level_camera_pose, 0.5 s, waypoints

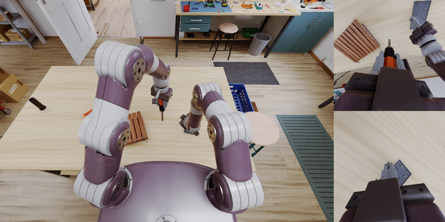R 115 839 492, -11 77 63, 69 -40 61, 2. L -26 610 447, -1 100 -1, 89 0 -45, 31. Base. Camera 1694, 0 83 55, 100 0 0
R529710373489577563569460561002 L494653362499600499589500455031 B500500500

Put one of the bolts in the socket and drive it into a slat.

R509707360465536587588481543000 L493653362499600499589500454000
